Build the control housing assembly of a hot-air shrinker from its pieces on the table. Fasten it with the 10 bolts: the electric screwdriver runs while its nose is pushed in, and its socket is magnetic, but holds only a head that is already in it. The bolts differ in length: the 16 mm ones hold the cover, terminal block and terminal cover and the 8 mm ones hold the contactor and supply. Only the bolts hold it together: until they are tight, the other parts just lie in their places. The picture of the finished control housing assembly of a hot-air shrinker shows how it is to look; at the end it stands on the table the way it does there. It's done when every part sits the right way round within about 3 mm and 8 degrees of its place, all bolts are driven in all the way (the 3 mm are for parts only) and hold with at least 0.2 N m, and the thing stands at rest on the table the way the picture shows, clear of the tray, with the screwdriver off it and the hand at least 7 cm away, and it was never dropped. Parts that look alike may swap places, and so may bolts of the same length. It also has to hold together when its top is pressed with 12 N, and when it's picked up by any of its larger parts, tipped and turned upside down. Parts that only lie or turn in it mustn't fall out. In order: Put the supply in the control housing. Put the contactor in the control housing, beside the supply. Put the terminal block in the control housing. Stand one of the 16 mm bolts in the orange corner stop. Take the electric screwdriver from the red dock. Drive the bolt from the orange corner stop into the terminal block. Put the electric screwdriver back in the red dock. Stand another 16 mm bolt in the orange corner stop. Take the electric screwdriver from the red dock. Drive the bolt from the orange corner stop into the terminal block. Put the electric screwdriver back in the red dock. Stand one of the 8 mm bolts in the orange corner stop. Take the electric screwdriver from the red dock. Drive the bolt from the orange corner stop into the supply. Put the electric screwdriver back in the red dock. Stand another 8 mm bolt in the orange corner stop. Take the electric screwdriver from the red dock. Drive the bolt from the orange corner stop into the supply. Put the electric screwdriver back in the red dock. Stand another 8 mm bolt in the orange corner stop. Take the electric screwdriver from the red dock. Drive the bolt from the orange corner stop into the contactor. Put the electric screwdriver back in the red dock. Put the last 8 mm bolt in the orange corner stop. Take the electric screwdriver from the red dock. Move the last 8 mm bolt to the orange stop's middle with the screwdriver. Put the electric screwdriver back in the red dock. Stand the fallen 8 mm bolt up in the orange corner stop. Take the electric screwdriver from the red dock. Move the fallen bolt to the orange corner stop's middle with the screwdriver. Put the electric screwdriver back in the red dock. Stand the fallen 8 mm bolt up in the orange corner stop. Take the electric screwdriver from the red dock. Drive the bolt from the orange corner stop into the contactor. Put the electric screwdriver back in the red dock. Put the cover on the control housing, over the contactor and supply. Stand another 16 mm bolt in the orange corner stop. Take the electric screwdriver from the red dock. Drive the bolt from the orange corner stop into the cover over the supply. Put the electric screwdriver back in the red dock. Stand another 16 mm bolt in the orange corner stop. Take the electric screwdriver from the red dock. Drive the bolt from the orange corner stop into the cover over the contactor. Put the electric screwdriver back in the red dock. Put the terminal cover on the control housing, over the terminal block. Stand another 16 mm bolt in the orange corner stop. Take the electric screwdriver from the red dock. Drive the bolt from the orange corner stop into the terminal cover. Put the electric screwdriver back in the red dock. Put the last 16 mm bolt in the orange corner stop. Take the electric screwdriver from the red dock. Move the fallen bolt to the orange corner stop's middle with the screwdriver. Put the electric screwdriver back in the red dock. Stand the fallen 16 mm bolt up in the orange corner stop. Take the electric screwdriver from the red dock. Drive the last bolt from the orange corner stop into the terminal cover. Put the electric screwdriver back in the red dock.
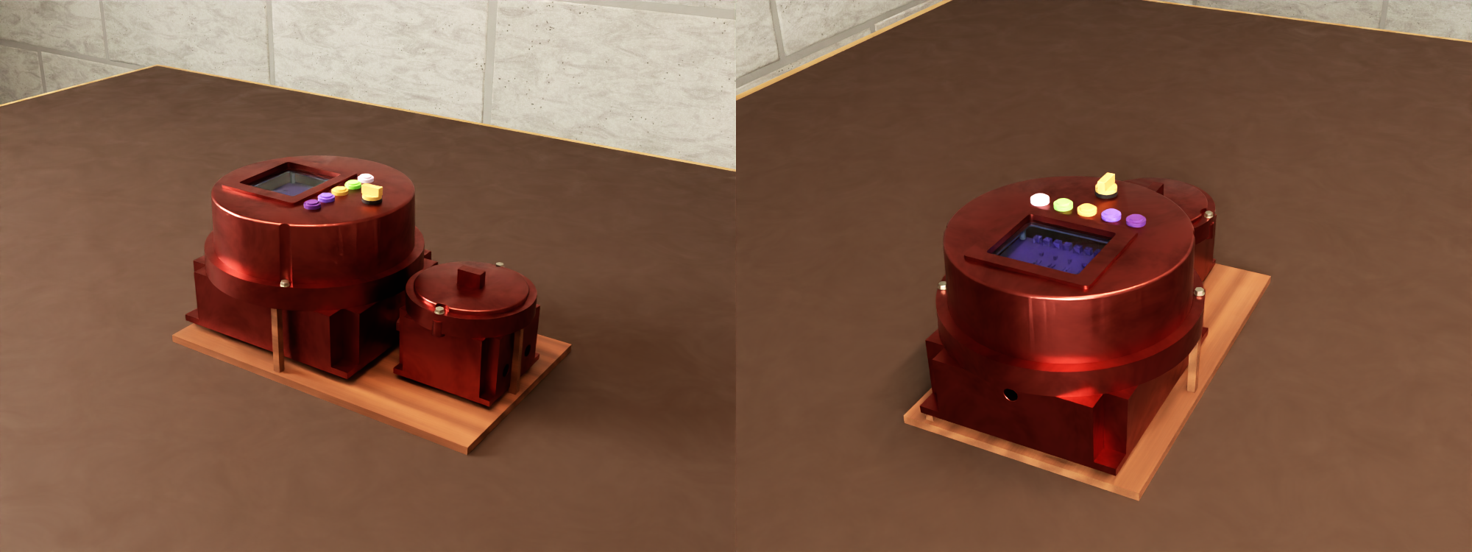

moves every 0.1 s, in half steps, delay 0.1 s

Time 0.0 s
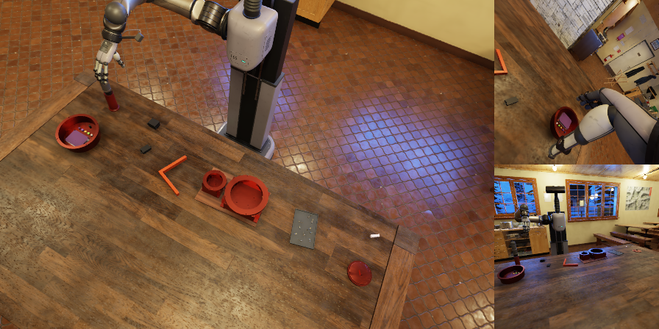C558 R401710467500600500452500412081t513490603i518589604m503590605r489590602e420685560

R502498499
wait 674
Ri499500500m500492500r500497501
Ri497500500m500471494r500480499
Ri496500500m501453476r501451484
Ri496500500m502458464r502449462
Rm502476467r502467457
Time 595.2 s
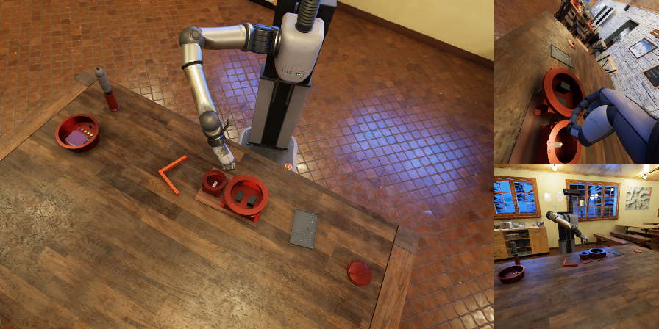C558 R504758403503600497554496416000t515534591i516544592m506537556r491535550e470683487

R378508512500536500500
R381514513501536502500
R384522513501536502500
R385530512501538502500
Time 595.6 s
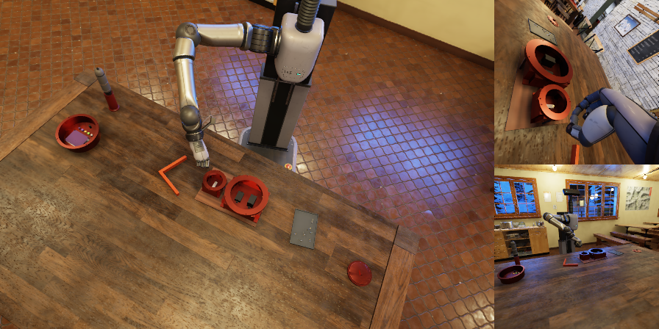C558 R482760406502600496533496406000t514534590i516545592m506537556r491535550e467685495

R386540510501536502500
R387548507500536500500
R392552504498534501500
R400556506498532501500t501503499
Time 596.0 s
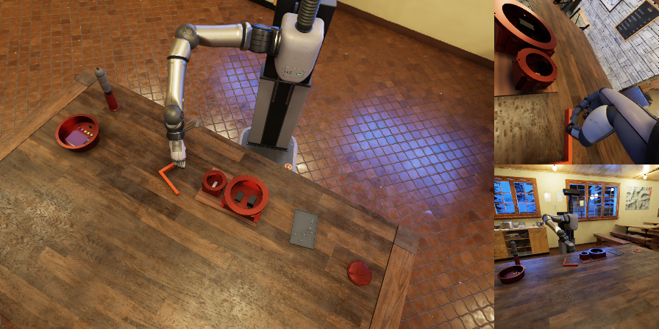C558 R461766408502600497511496401000t514534590i516545592m506537556r491535550e465689497

R416554505499526503500
R436550507501520502500
R461544505501512502500
R483538503
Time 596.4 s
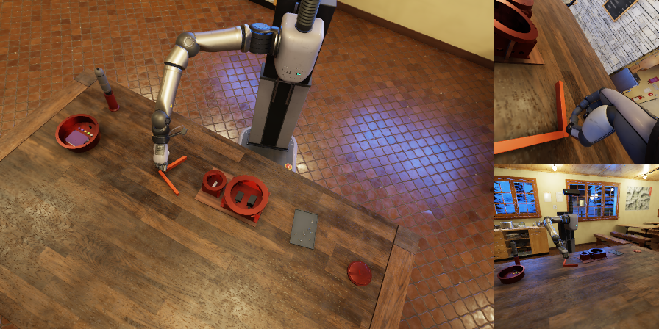C558 R445777410501600496494497400000t514534591i516545592m506537556r491535550e466695494

R497528502
R501516502
hold
hold
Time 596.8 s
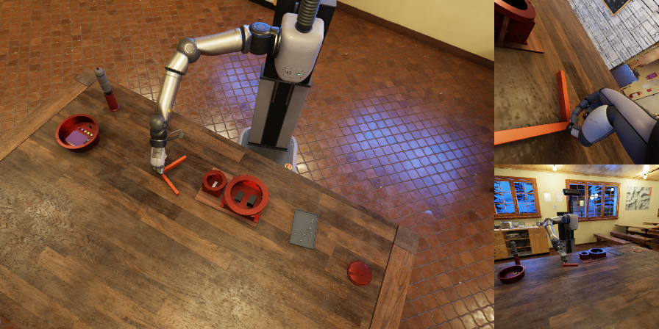C558 R442782410500600497492497400000t514534591i516545592m506537556r491535550e467699492

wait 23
R503500501
R503504501
R503508501
R504510502
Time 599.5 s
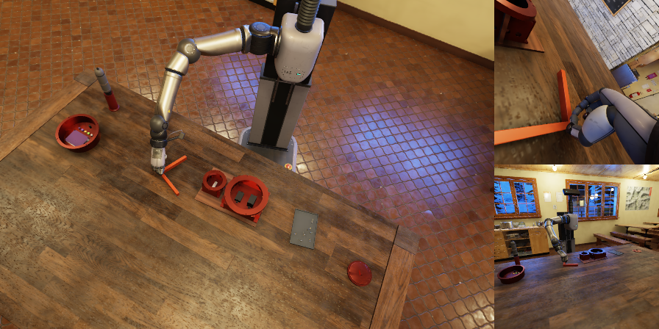C558 R442783410500600497492497400000t514534591i516545592m506537556r491535550e467700492

R503510501
R501508502
R501508502
R501508502
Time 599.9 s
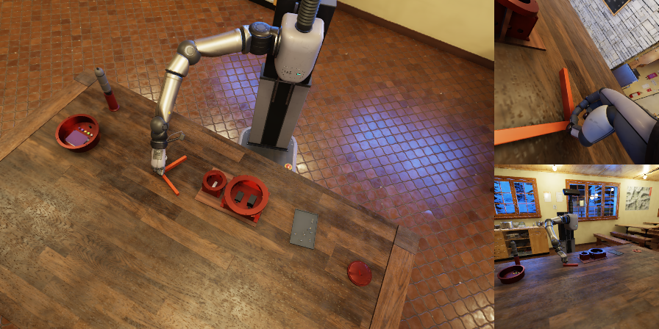C558 R442785410500600497492497400000t514534591i516545592m506537556r491535550e467701491

R503508501
R502506499
R502504499
R501504502
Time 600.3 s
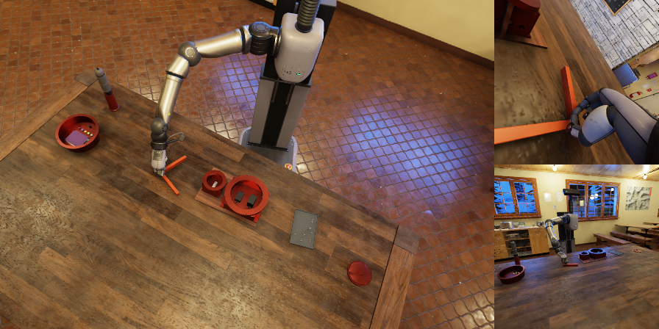C558 R442787410500600497492497400000t514534591i516545592m506537556r491535550e467702491

R503498501
R501498502
hold
hold
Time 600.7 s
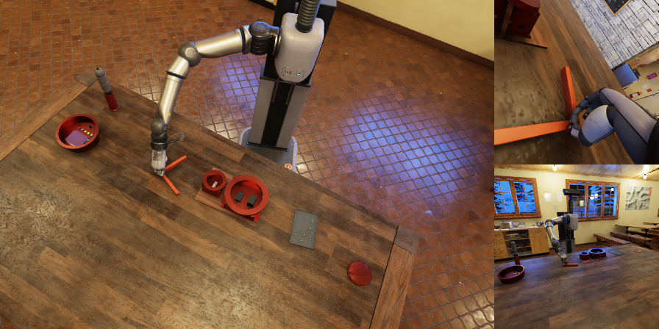C558 R442787410500600497492497400000t514534590i516545592m506537556r491535550e467702490

hold
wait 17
Rt500501499i500498499
Rt500501500i500499500
Rt500499500i500501500
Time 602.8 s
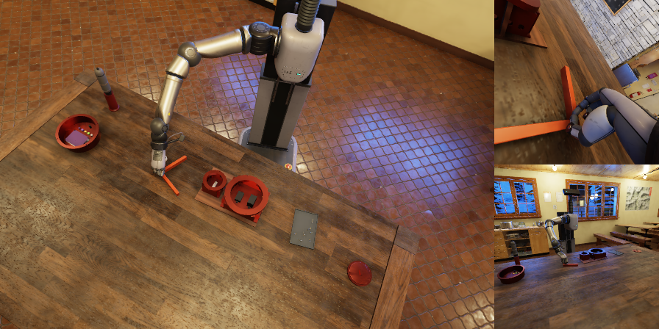C558 R442787410500600497492497400000t514534590i516545592m506537556r491535550e467702491

Rt500498500i500502500
hold
hold
hold
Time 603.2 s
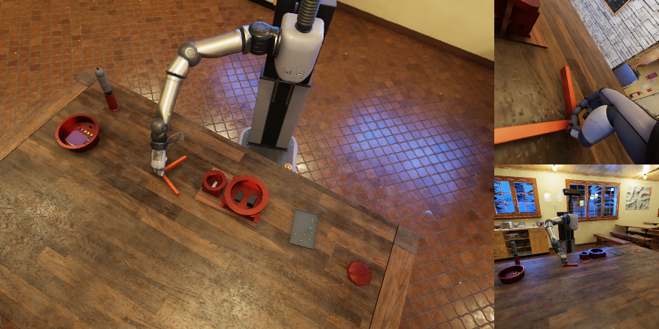C558 R442787410500600497492497400000t514532590i516546592m506537556r491535550e467702491

Rt500499500
hold
R504498502
R506498501
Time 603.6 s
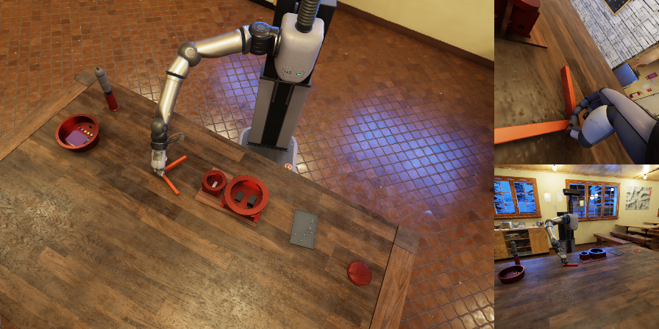C558 R442787410500600497492497400000t514532590i516546592m506537556r491535550e467702491

hold
R504498500
R504498500
R504498500i499501500
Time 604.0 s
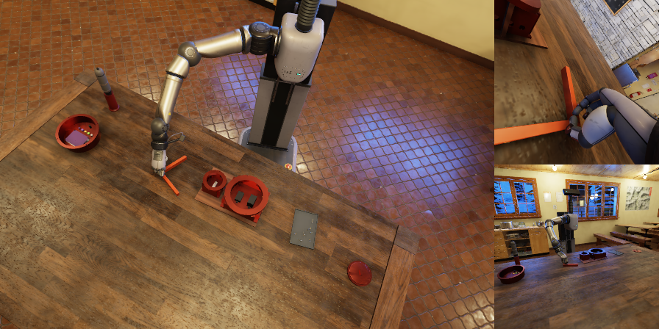C558 R443787410500600497492497400000t514531590i516546592m506537556r491535550e467702491

R504498500
R504498500
hold
R506498501
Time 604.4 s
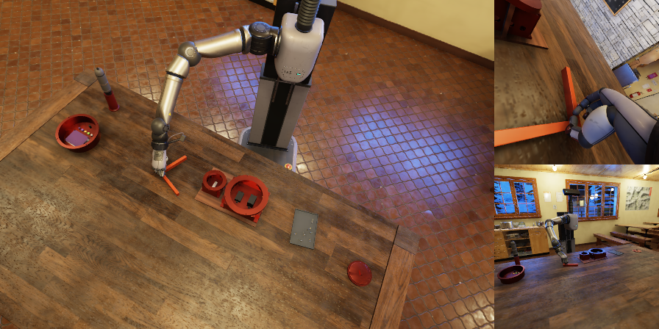C558 R443787410500600497492497400000t514531590i515547592m506537556r491535550e467702491

hold
Rt500501500m500500503r500499505
hold
Rt500503500i500497500m499499506r500499505
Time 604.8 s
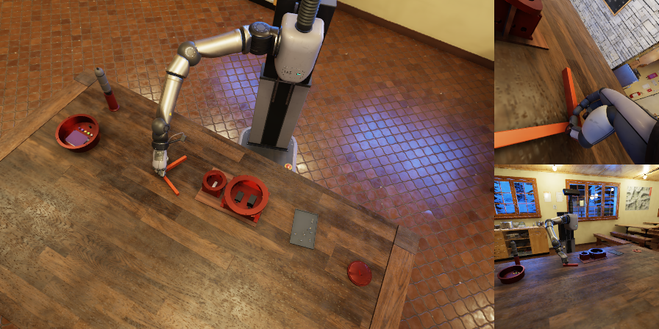C558 R443787410500600497492497400000t514532590i515547592m506537558r491535552e467702491

Rt500504500i500495500
Ri501495500m500500503
Rt501500500i500499499
Rt501502499i501497498m500501498r500500498
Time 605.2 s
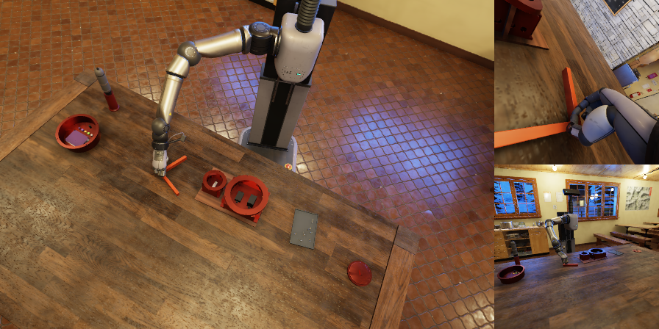C558 R443787410500600497492497400000t514534590i516544592m505536562r491534556e467702491

Rm500500497
Rm500500498r500500498
Rt500501499i500499499
Rt500499500i500502500m500500501r500500501
Rt500497500i499504500m500500502r500500502
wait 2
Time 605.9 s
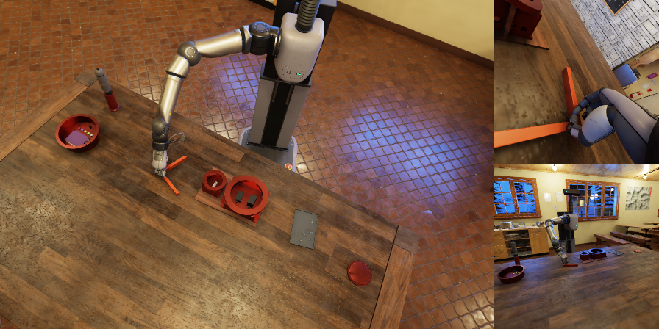C558 R443787410500600497492497400000t515533590i516546591m505537561r491534555e467702491

Rt500497500i500503500
hold
Ri500502500
hold
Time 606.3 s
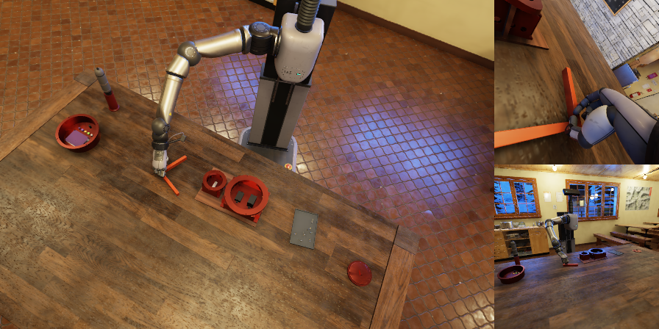C558 R443787410500600497492497400000t515530590i516549591m505537562r491534555e467702491

Rt500498500i499502500
hold
hold
R504492502
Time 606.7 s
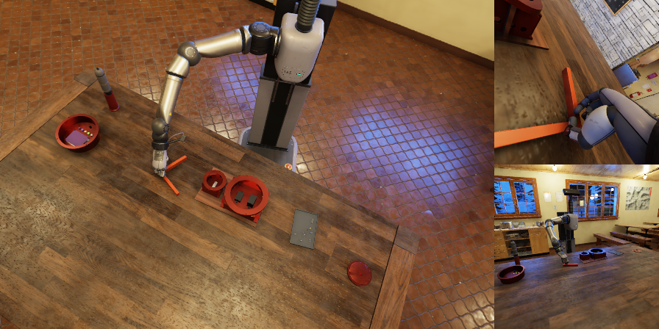C558 R443787410500600497492497400002t515529590i515551591m505537562r491534555e467702491

R504486502
R501478502
R497474499
R493472500
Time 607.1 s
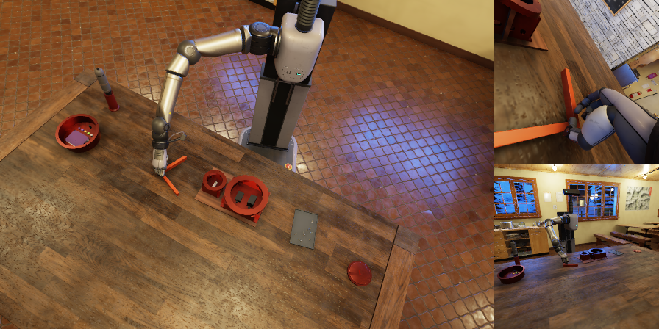C558 R443785410500600497492497400003t515528590i515551591m505537562r491534555e467700491

R491472501
R494480501
hold
hold
